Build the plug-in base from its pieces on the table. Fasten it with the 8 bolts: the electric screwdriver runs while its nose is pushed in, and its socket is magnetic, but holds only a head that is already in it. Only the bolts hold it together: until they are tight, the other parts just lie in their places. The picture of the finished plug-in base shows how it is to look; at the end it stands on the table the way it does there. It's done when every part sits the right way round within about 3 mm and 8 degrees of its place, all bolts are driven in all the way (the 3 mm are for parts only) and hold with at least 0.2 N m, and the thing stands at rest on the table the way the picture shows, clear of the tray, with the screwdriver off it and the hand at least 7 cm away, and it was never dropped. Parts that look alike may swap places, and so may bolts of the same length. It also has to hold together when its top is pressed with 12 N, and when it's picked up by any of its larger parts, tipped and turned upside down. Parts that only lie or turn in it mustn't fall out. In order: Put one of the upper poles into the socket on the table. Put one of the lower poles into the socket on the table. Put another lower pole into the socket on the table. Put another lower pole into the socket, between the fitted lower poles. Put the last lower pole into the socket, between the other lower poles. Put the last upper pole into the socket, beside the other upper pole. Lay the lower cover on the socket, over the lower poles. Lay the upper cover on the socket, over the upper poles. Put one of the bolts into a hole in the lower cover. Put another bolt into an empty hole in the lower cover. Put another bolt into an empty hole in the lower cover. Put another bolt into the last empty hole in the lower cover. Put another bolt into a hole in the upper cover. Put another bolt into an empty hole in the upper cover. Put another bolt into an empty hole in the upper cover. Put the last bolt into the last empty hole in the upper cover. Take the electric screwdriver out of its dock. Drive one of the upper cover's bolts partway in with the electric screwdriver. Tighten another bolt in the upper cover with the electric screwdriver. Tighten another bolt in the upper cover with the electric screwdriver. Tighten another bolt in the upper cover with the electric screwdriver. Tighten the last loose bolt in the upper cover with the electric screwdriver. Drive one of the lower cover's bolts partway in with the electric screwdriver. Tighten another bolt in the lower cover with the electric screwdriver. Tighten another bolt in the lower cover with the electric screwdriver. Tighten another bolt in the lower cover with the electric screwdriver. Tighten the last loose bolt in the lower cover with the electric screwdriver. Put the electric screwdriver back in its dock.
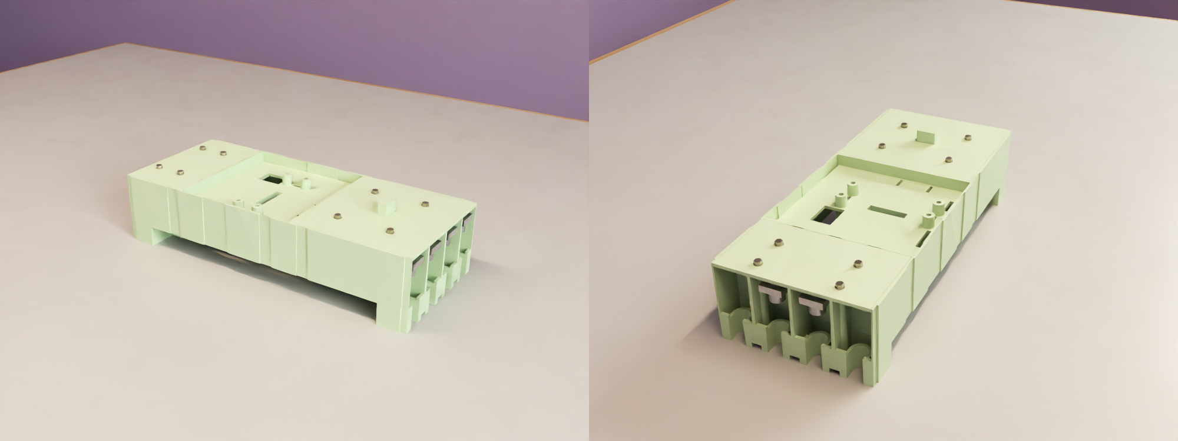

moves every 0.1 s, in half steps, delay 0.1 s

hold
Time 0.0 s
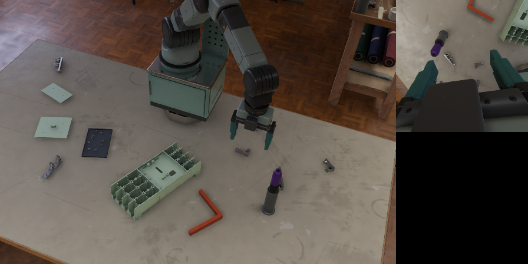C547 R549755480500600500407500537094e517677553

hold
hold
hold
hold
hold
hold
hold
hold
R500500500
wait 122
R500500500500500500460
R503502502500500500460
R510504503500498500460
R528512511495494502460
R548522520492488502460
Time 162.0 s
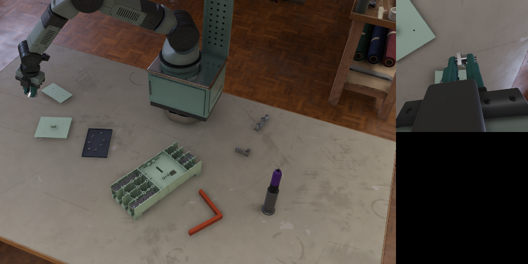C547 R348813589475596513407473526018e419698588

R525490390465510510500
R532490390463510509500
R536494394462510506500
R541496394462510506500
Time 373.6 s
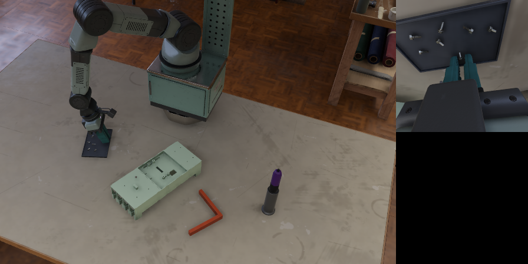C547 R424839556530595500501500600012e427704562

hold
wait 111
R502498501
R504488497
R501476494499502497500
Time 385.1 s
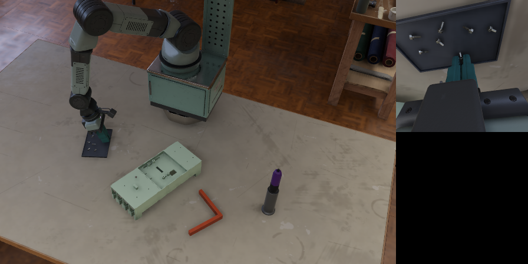C547 R425839556530595500501500600006e427704562

R500462479500506488500
R503452458498512474500
R508448431497520460500
R512452413494526449500
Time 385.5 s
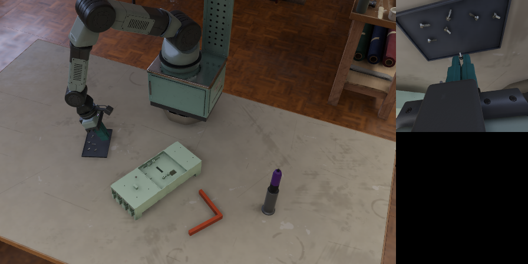C547 R425832551538592498505500600006e429701562

R516454401491528442500
R521456397488530439500
R527464398485530441500
R534470393480530441500
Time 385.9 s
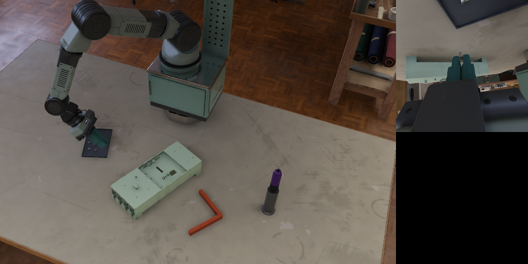C547 R428822532568571484524499597006e424710562

R542472393478530442500
R548472397476530445500
R553476401474530449500
R555482405473530450500
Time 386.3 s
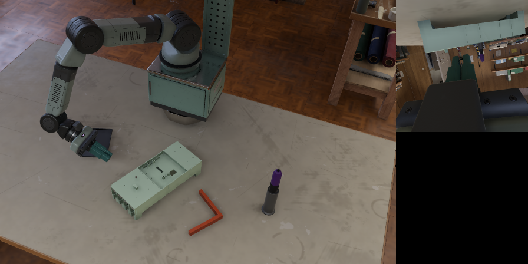C547 R437816510585536460543498590006e417725563

R553492417472526455500
R550504427475522463500
R537514450482518474500
R522518473490512485500
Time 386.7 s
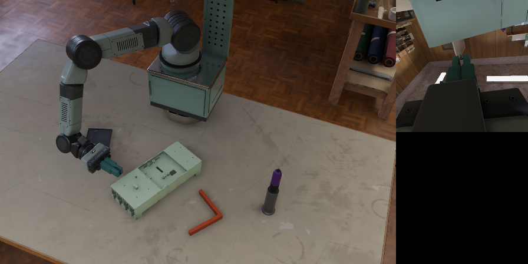C547 R448814492581499442558498581006e414743563

R508516490
R502512497
R500506500500500500500
R500502500
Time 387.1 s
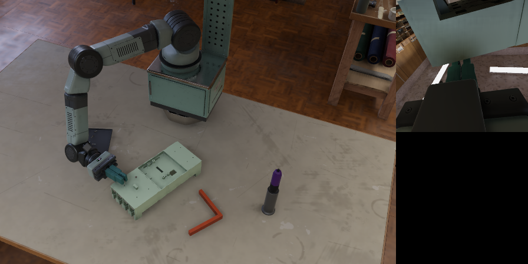C547 R451817489578492438562498578006e415750563

hold
hold
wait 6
R498504499
R497508496
